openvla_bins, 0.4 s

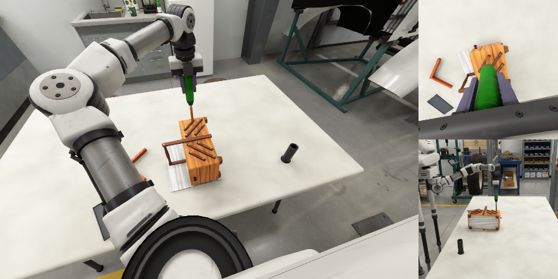R -80 -198 623, 0 65 76, 97 -20 16, 32. Base. Head -16 49. Camera 670, 0 -65 -76

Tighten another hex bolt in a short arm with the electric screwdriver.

128 125 124 128 128 128 53 128 128 128 128 128
